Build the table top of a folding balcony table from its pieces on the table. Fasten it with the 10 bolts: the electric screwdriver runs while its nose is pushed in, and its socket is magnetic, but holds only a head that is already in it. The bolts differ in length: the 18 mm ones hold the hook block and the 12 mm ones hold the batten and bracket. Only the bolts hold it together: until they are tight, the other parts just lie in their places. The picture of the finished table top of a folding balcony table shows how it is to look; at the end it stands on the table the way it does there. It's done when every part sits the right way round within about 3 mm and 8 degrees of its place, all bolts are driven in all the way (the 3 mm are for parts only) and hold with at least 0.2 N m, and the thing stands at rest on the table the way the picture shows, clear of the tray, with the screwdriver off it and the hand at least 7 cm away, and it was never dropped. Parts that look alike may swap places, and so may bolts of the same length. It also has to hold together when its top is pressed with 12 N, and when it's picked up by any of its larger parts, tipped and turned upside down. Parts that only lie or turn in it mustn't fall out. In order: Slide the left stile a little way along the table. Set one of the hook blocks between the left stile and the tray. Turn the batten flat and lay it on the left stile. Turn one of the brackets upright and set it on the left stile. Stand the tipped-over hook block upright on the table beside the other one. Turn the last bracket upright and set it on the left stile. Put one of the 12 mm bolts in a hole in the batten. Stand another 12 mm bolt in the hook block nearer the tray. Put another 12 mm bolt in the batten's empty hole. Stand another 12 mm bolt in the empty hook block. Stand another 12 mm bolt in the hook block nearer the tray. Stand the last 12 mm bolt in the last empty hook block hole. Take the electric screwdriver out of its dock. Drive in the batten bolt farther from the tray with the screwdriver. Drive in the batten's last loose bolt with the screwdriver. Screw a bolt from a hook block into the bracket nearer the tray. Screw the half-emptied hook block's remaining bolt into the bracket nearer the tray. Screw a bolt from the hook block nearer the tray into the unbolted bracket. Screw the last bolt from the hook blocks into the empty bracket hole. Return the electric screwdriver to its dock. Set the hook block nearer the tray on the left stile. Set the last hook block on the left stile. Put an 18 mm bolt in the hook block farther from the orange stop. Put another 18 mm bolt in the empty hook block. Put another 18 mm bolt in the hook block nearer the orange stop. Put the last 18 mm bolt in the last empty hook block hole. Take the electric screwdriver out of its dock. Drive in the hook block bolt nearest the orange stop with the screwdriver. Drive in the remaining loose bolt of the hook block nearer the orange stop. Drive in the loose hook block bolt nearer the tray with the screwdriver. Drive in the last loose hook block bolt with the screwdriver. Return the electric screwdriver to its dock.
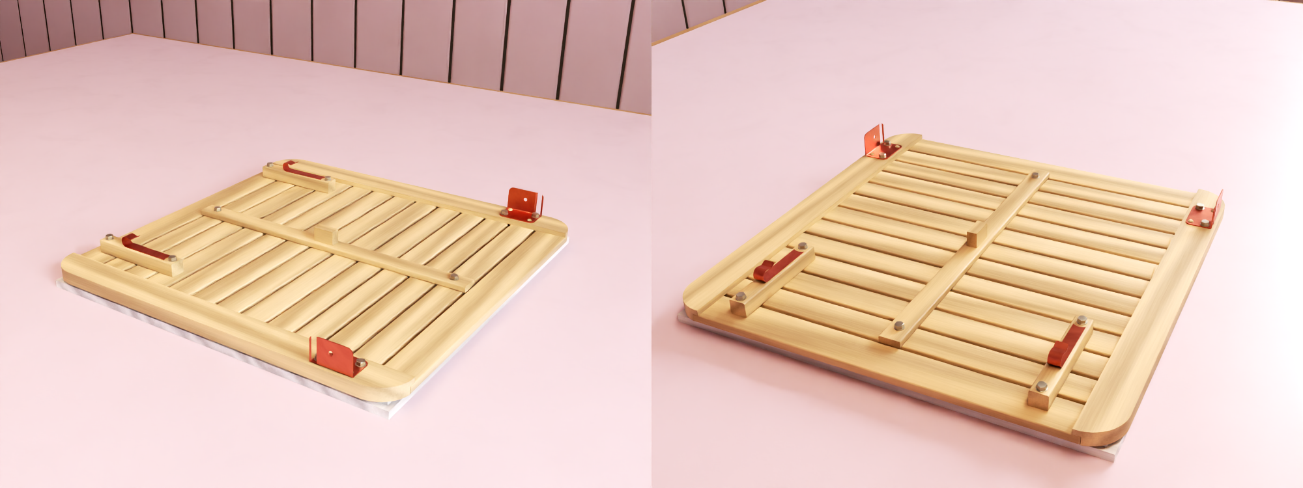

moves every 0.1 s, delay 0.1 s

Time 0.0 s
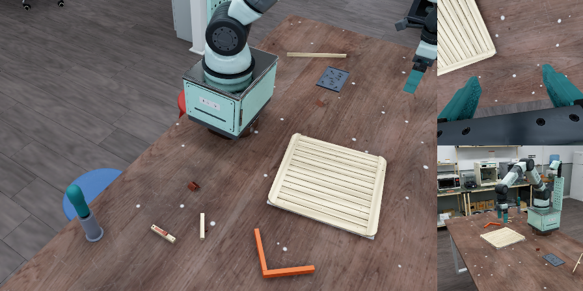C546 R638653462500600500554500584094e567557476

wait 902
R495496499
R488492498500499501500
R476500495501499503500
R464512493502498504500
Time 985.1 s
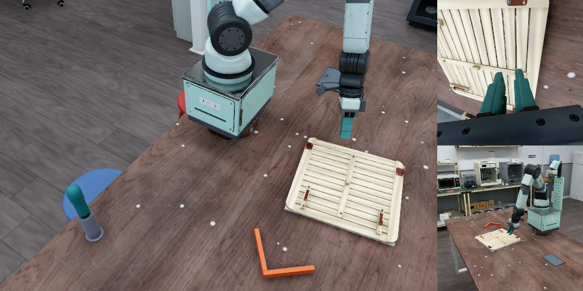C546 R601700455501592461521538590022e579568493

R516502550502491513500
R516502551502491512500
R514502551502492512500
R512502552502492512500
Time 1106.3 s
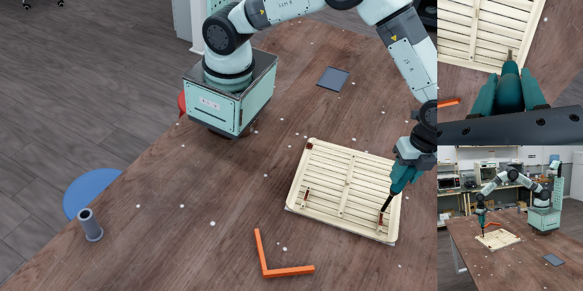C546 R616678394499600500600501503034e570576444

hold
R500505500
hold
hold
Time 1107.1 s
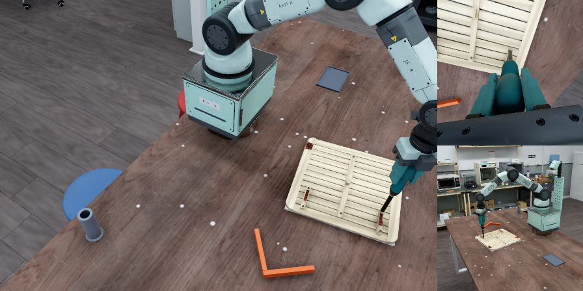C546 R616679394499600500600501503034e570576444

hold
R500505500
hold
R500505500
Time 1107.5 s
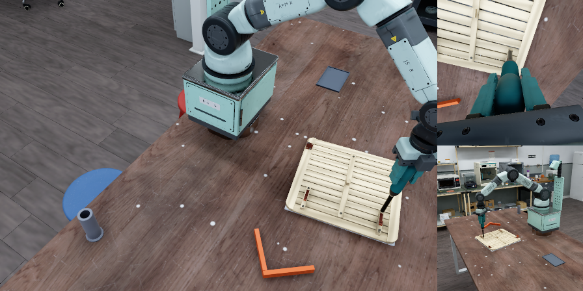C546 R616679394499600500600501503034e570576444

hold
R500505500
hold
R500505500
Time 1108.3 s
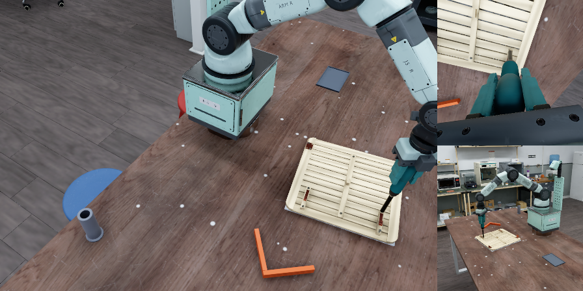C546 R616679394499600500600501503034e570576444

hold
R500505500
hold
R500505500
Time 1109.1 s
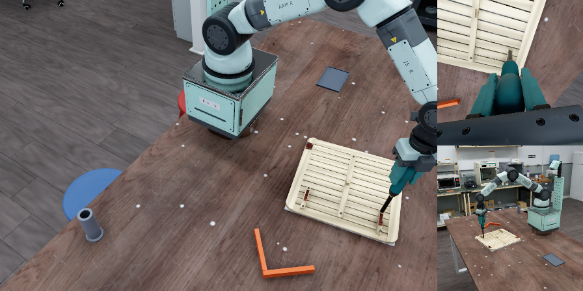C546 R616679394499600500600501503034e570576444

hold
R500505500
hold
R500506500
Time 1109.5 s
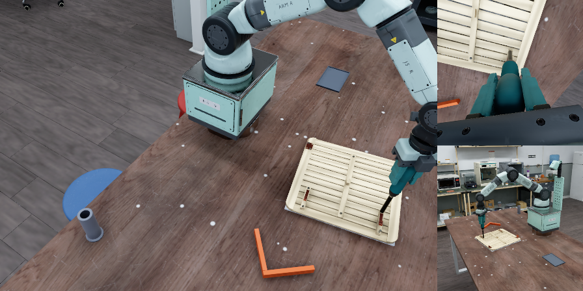C546 R616680394499600500600501503034e570576444

hold
R500505500
hold
hold
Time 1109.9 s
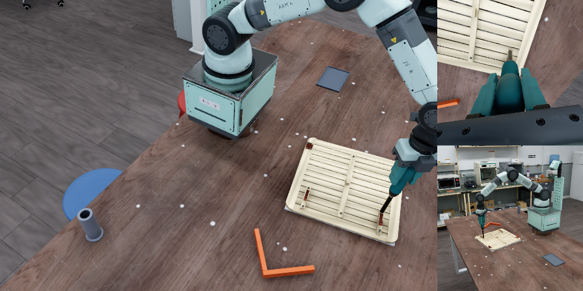C546 R616680394499600500600501503034e570576444

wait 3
R500506500
hold
R500505500
hold
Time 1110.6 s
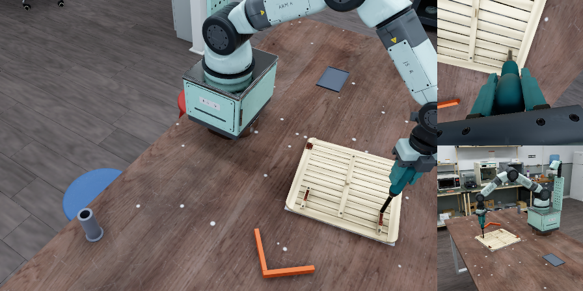C546 R616680394499600500600501503034e570576444

hold
hold
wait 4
R500503500500499499500
R500498500500498499500
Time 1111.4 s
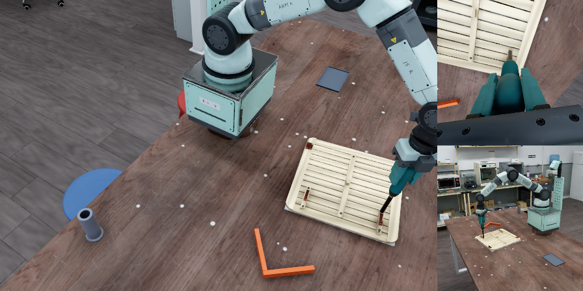C546 R616680394499600500600501503034e570576444

R500494500500497500500
R500492500499497500500
R500491500
hold
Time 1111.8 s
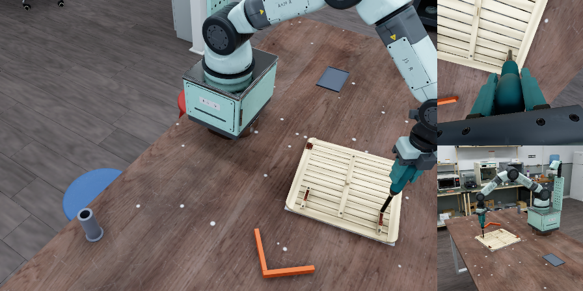C546 R616677394500600500600500507034e569575444

hold
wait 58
R500497499
R498489495
R495482489
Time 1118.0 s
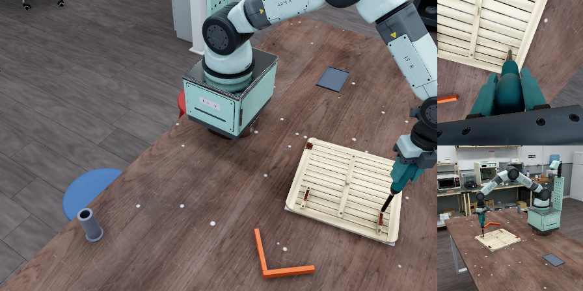C546 R616676394500600500600500507034e569574445

R490482479
R487488471
R487496470
R489504475
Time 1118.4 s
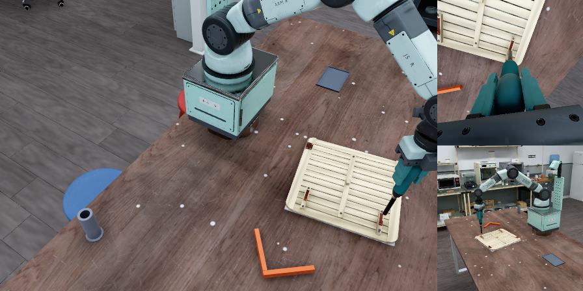C546 R612670385500600500600500507034e566574441

R493510485
R498512494
hold
hold
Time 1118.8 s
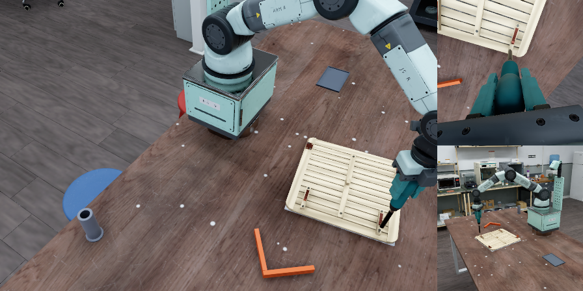C546 R609673378500600500600500507034e565578436

R500499500
hold
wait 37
R500501500
R500504501
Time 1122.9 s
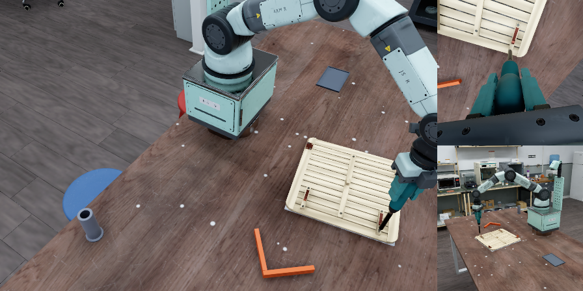C546 R609674378500600500600500507034e565578436

R500505501
R501503501
R501502500
R500501500
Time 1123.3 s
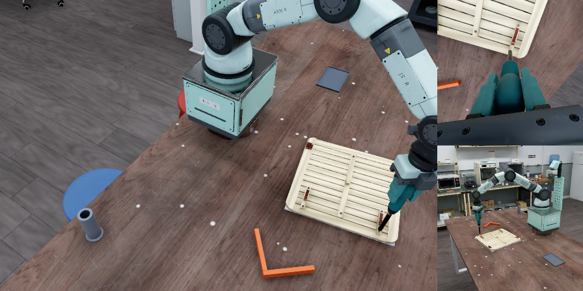C546 R609676379500600500600500507034e566579436

R500500499
R501500499
hold
R500501500
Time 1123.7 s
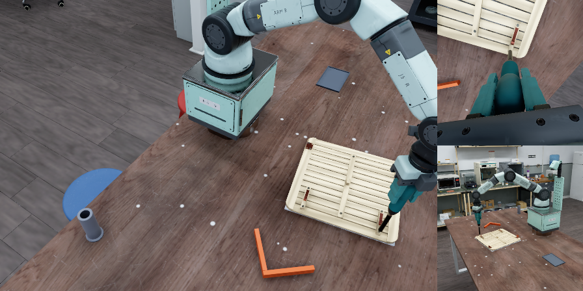C546 R609676378500600499600500507034e566579436

hold
hold
hold
hold
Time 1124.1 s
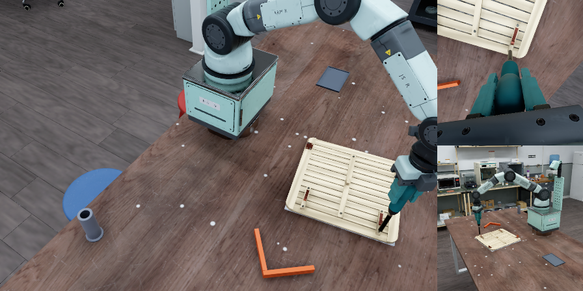C546 R609676378500600500600500507034e566579436

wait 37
R500499500
R500496500
R500491500
R500488500
R500489500
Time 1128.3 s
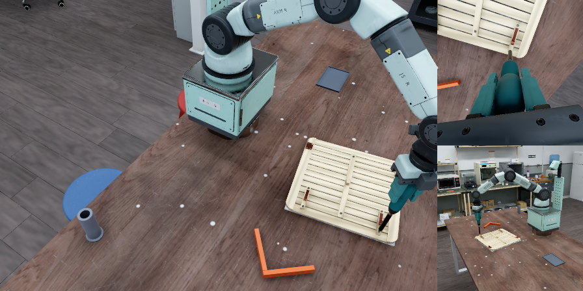C546 R609675378500600500600500507034e566579436

hold
hold
hold
hold
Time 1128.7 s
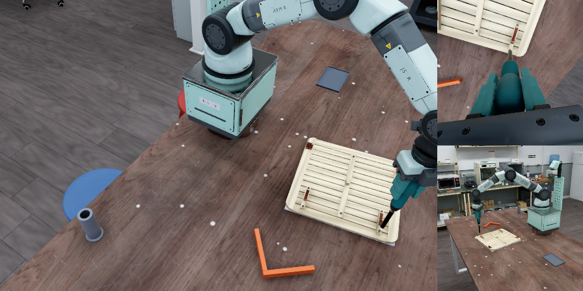C546 R609672378500600500600500507034e565577437

hold
hold
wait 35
R500504499
R499510498
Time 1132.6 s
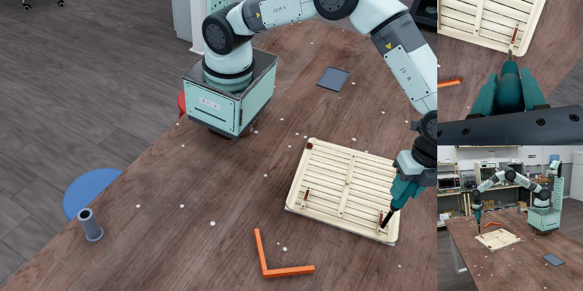C546 R609672378500600500600500507034e565577437

R499510499
R500505500
R500502500
R500501500
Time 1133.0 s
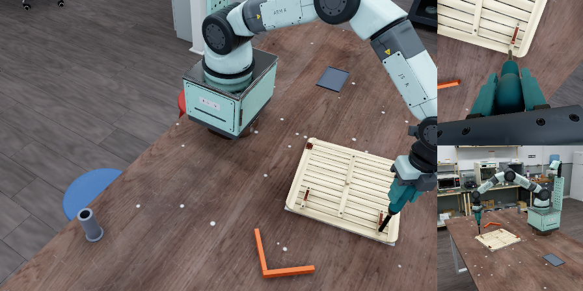C546 R609676378500600499600500507034e566579436

R500500501
R501500501
hold
hold
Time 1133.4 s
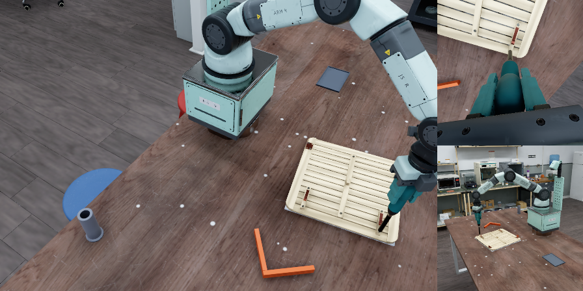C546 R609677378500600499600500507034e566579436

R500500501
hold
R500499500
hold
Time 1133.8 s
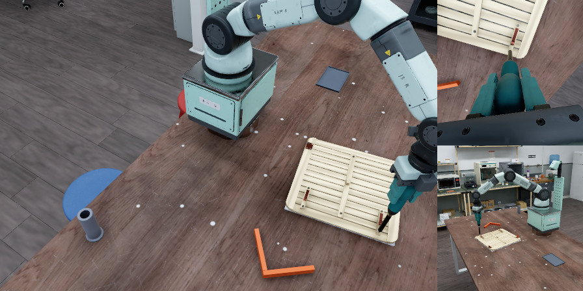C546 R609677378500600499600500507034e566579436

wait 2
R500501500
R500505500
R500508500
R500508500
hold
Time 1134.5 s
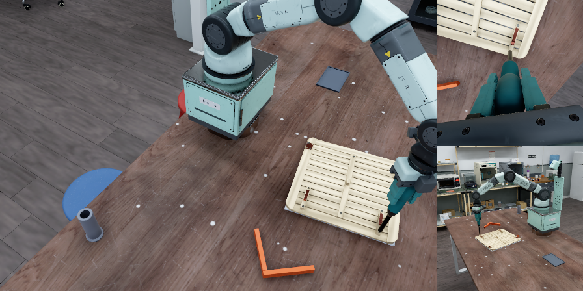C546 R609678378499600500600501507034e566580435

hold
hold
R500506500
hold
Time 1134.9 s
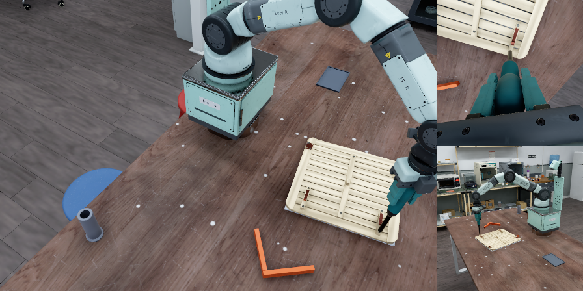C546 R609678378499600500600501507034e566580435

hold
hold
hold
R500506501
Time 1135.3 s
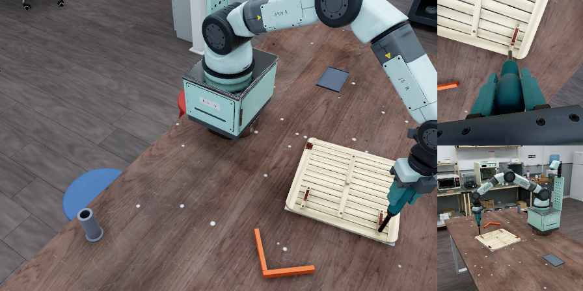C546 R609678378499600500600501507034e566581435

hold
hold
hold
hold
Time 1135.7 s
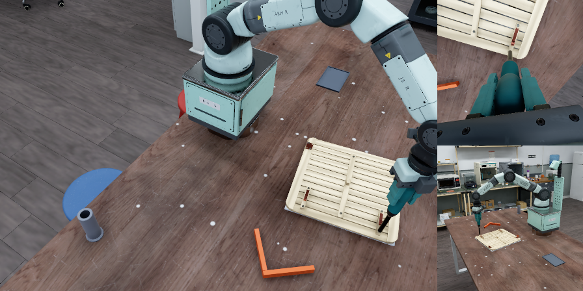C546 R609678378499600500600501507034e566581435

hold
R499506500
hold
hold
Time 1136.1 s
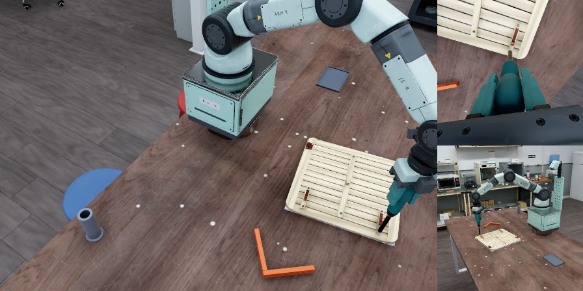C546 R609679378499600500600501507034e566581435

hold
R500506501
hold
hold
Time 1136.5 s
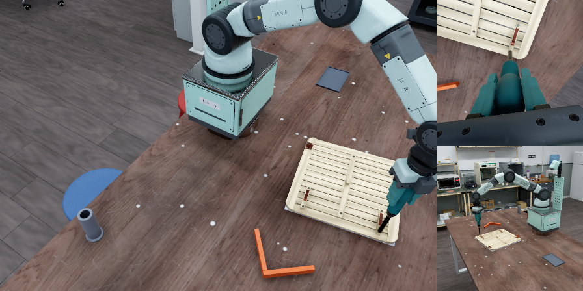C546 R609679378500600500600500507034e566581435

R500506500
hold
hold
hold
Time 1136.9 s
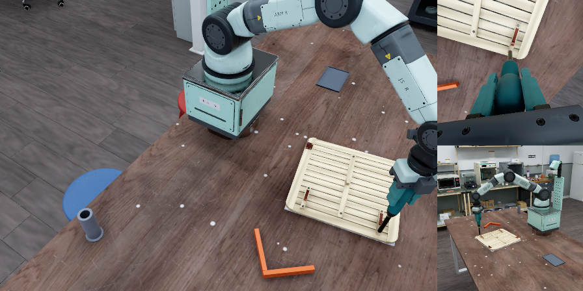C546 R609679378499600500600501507034e566581435

hold
hold
R500506501
hold
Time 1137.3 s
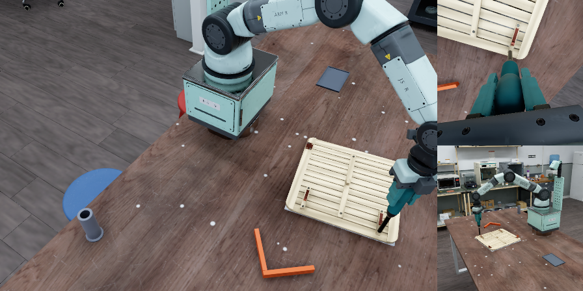C546 R609679378499600500600501507034e566581435

hold
R500506500
hold
hold
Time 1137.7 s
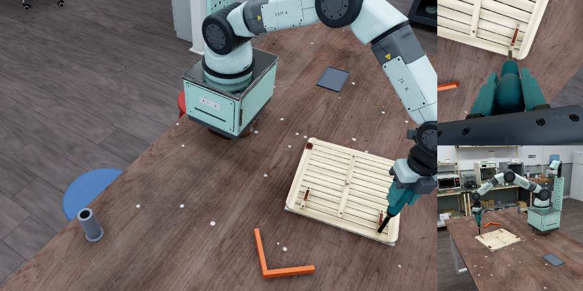C546 R609679378499600500600501507034e567581435

hold
hold
hold
R500506500
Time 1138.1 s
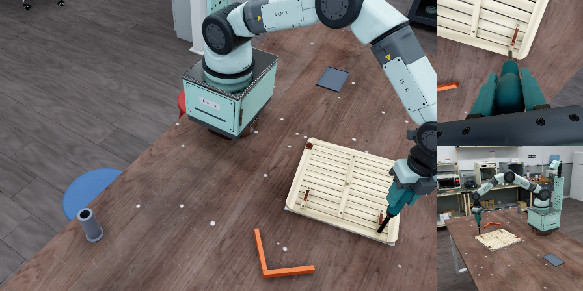C546 R609679378499600500600501507034e567581435

hold
hold
hold
R500506501
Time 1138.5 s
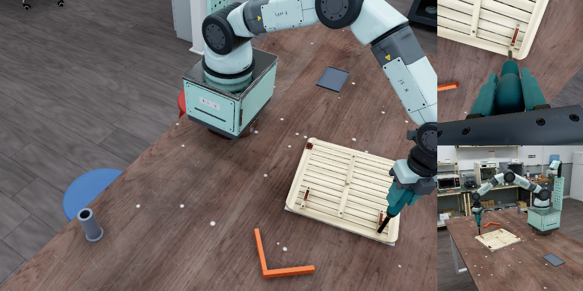C546 R609680378499600500600501507034e567581435

hold
hold
hold
R500506500500501499500
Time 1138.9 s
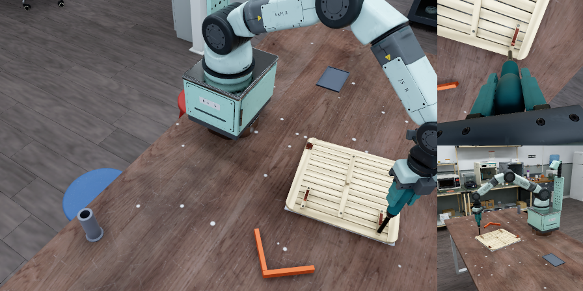C546 R609680378499600500600501508034e567581435

hold
hold
R500506501
R500503501
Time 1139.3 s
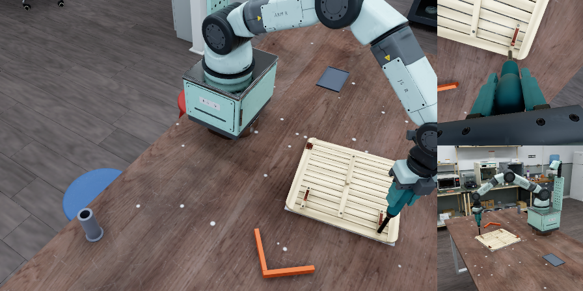C546 R609680378499600500600501507034e566581435

R500498501500498500500
R500494501500497500500
R500494501500497500500
R500492500
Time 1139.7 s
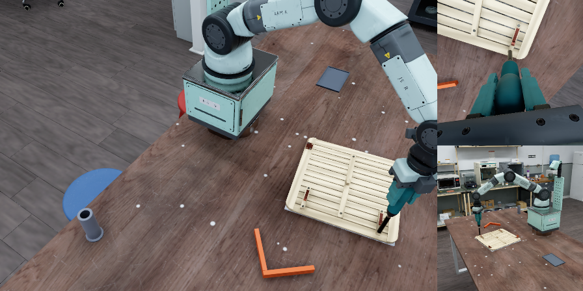C546 R609678378500600499600500510034e566580435

hold
hold
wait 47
R500498500
R496492500
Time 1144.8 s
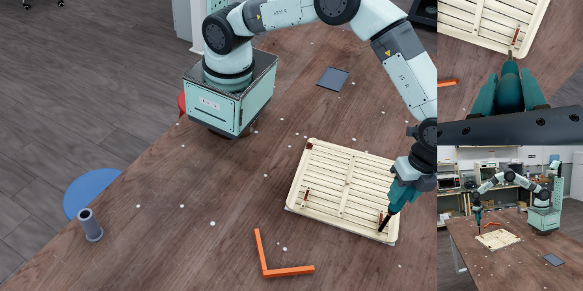C546 R609677378500600500599500511034e566579435

R490483500
R478479500
R465479500
R455481500
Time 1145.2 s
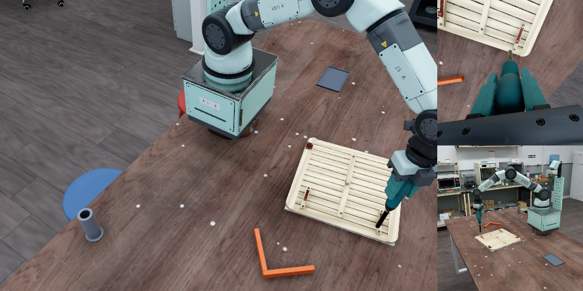C546 R604671378500600500599500511034e562574437

R450483500
R447485500
R448487500
R448489500
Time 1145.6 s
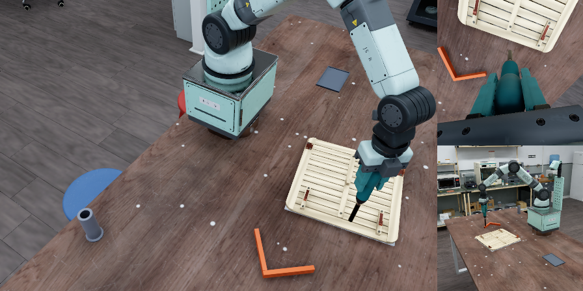C546 R583664379500600500599500511034e550562439

R447490500500500500500
R448490500
R448490500
R447491500
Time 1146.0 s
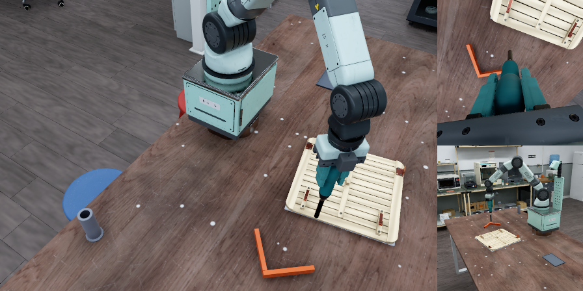C546 R560660379500600500599500511034e538554442

R447492500
R446493500
R447494500
R447494500
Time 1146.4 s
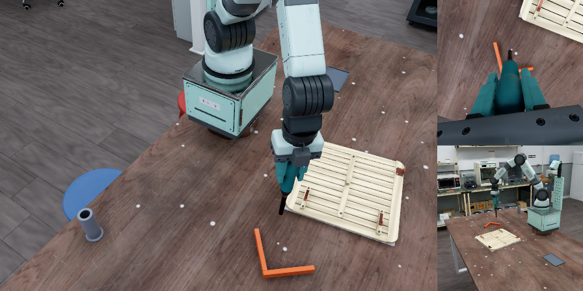C546 R537657379500600500599500511034e527549444

R446494500
R447494500
R447495500
R447496500
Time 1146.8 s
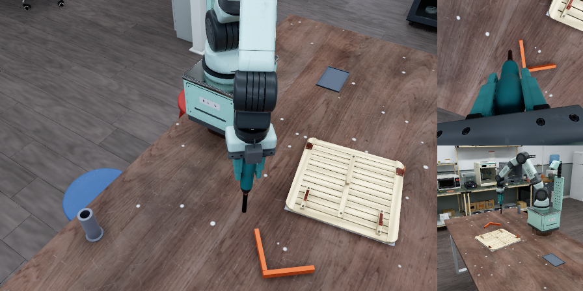C546 R514654379500600500599500511034e518547445

R447496500
R446496500
R447497500
R446497500
